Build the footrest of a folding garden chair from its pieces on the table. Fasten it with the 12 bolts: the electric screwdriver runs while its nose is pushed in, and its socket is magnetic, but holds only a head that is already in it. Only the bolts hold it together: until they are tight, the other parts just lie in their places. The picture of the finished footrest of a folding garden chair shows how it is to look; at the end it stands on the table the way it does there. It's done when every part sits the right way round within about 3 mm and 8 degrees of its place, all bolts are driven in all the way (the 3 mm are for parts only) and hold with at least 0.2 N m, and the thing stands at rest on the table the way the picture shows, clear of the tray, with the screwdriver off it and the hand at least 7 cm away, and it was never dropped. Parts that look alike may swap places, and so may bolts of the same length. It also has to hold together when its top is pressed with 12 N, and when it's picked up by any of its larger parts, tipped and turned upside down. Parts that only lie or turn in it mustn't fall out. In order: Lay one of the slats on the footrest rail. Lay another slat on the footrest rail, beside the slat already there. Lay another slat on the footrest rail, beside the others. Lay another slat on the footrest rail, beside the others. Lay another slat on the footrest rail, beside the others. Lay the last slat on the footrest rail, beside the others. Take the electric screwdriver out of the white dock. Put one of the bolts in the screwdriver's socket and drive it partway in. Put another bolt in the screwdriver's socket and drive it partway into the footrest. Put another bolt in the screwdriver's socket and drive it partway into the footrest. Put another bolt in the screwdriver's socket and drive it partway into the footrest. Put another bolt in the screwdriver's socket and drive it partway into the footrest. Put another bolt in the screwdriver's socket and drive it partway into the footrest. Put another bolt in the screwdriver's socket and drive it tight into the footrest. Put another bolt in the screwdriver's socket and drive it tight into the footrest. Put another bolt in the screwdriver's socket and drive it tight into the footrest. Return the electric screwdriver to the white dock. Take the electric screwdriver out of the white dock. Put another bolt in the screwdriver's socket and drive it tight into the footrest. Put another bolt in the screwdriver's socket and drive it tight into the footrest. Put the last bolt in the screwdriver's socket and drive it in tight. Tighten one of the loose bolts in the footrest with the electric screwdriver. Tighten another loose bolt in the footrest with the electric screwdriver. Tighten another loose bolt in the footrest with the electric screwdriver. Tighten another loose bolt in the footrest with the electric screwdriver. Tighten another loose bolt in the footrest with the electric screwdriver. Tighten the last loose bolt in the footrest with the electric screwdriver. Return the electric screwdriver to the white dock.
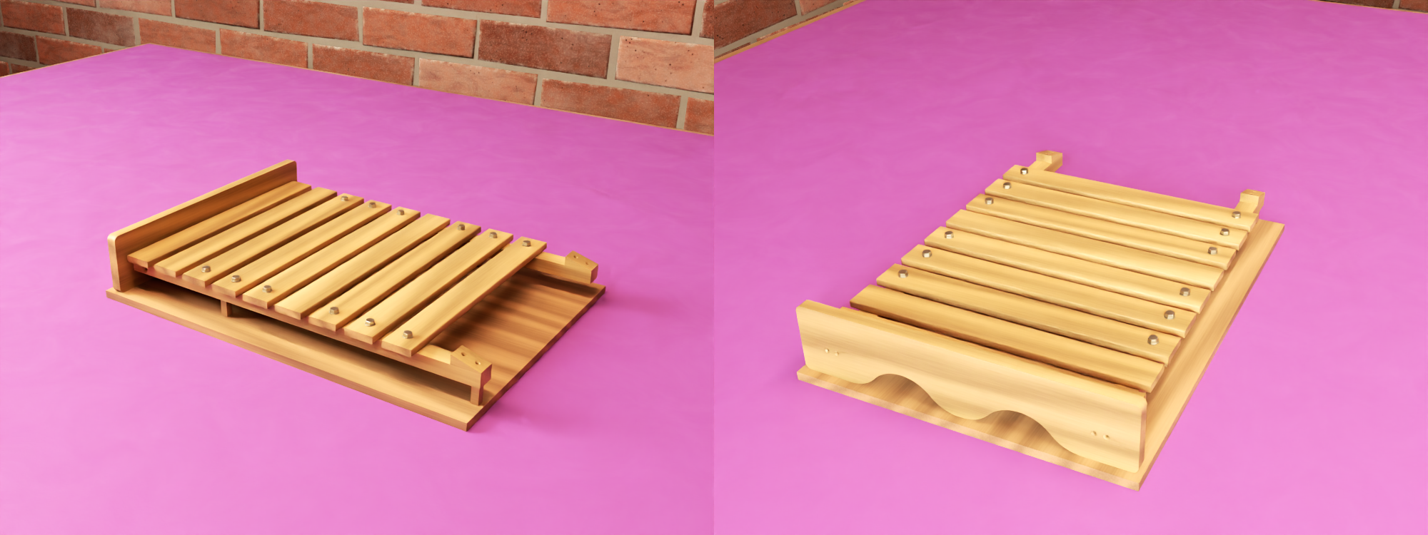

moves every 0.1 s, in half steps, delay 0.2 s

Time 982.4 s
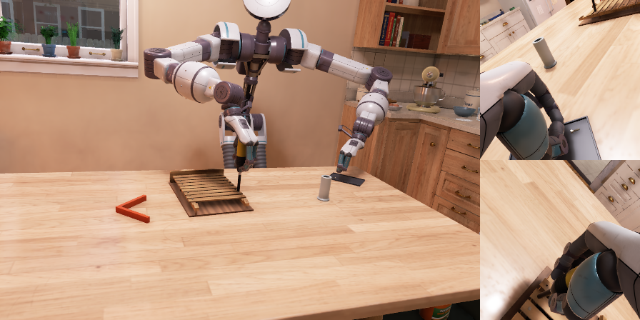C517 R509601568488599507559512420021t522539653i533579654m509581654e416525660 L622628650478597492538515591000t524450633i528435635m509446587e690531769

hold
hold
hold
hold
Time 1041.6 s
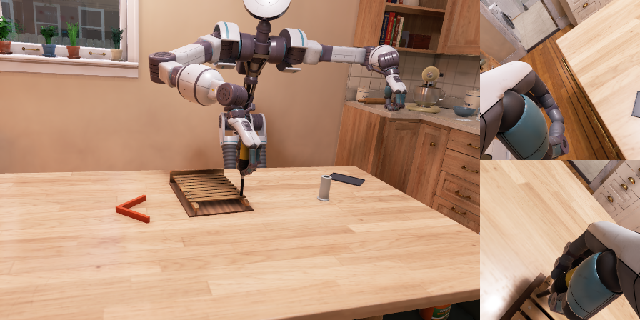C517 R512601561488599507558513420021t522539653i534579654m509582654e422528657 L680559682500600500471500596000t524450633i528436635m509446588e692501821

hold
hold
hold
hold
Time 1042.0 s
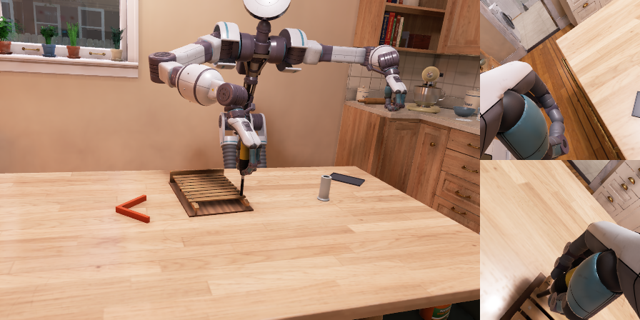C517 R512601561488599507558513420021t522539653i534579654m509582654e422528657 L680559682500600500471500596000t524450633i528436635m509446588e692501821

hold
hold
hold
hold
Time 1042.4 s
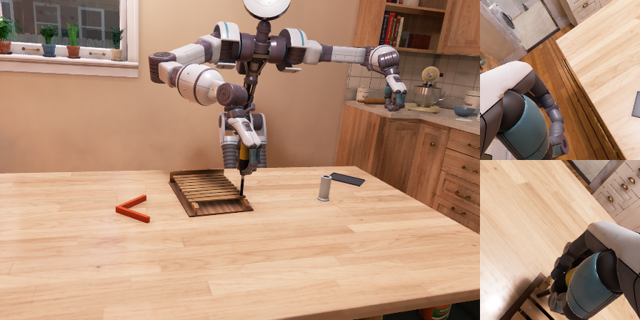C517 R512601561488599507558513420021t522539653i533579654m509582654e422528657 L680559682500600500471500596000t524450633i528436635m509446588e692501821

hold
hold
Rm499486494
hold
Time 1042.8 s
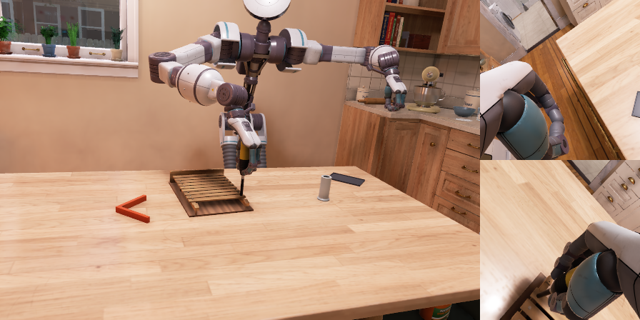C517 R512601561488599507558513420021t522539653i534579654m509582654e422528657 L680559682500600500471500596000t524450633i528436635m509446588e692501821

hold
hold
hold
hold
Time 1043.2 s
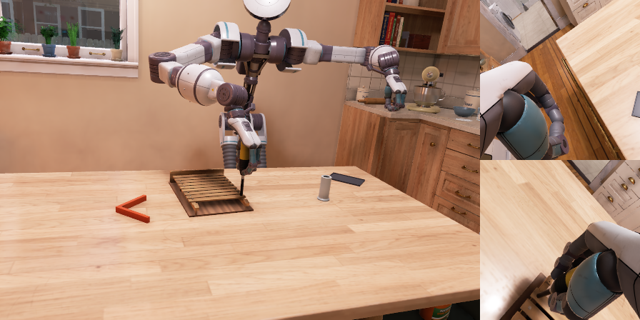C517 R512601561488599507558513420021t522539653i533579654m509582654e422528657 L680559682500600500471500596000t524450633i528436635m509446588e692501821

hold
R505498503497500503500
R509498508492500509500e504490496
R516500512488500516500
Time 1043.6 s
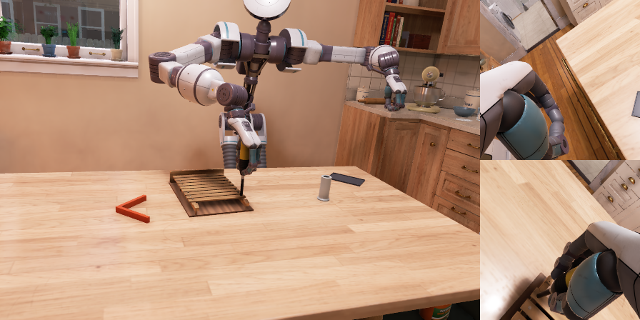C517 R512601561487599506558513420021t522539653i533579654m509582654e422528657 L680559682500600500471500596000t524450633i528436635m509446588e692501821

R522502515483500520500t503523492
R524504518483500523500
R524506518482500524500
R524508518482500522500
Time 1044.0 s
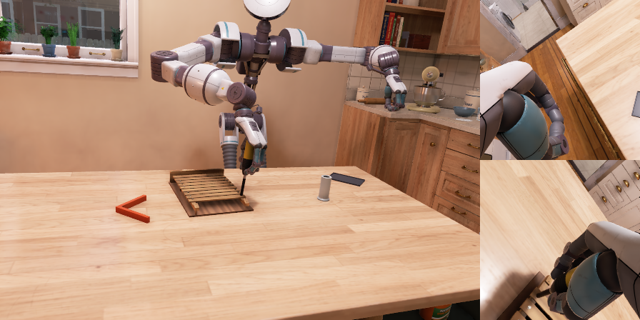C517 R515601563474597497557512419021t523539653i534579654m509581654e425527656 L680559683500600500471500596000t524450633i528436635m509446588e692501821

R523508517483500520500
R516506512488500516500e520498490
R512504508491500511500
R507498505
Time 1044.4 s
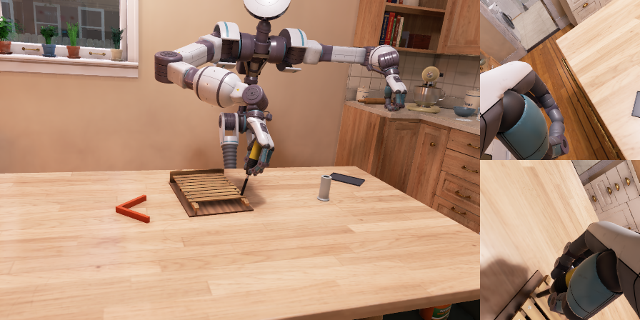C517 R519602566461591487555512417021t523539653i534579654m509581654e429527654 L680559683500600500471500596000t524450633i528436635m509446588e692501821

R505490503
R504478504501500499500
R504470504503500497500
R489470497505502493500t502522492
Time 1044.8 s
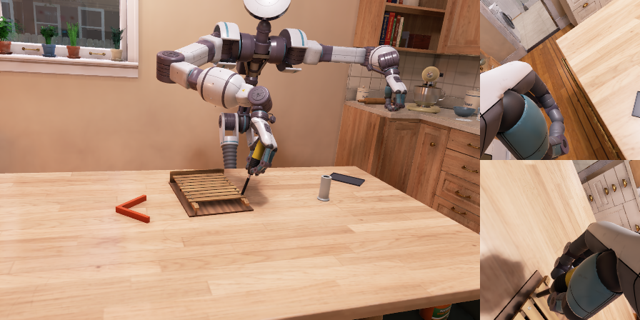C517 R520601567459590485554511417021t523539653i534580654m509581654e430526653 L680559682500600500471500596000t524450633i528436635m509446588e692501821

R467478484505504490500
R438486469506508486500t501522492e458488516
R416490460508512482500
R404488452510514481500
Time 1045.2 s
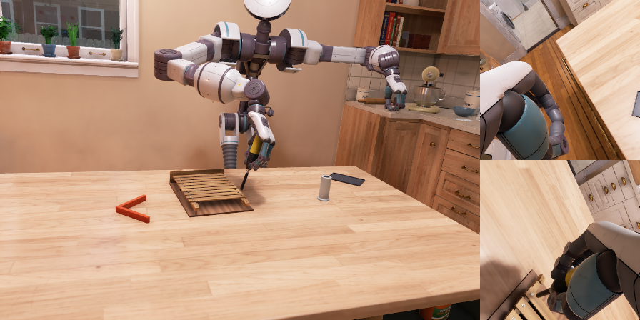C517 R515597564464593489553511416021t523540653i534580654m509581654e425525655 L680560683500600500471500596000t524450633i528436635m509446588e692501821

R399488453511514482500
R401488452509514484500e459490520
R400492450509514484500
R402498450511514482500
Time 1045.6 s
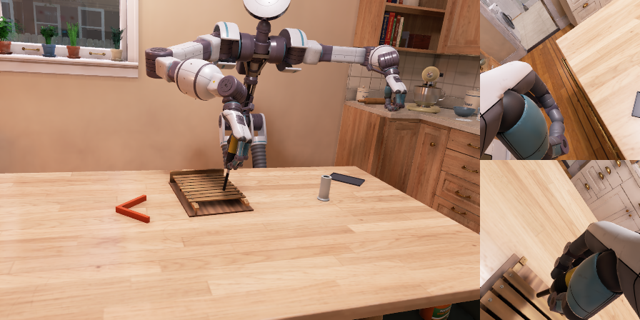C517 R495595556475597499546511412021t523539652i534580654m509581654e416523659 L680559682500600500471500596000t524450633i528436635m509446588e692501821

R411502454511514479500
R431504465508514485500e490500506
R456504478505510490500
R482500492
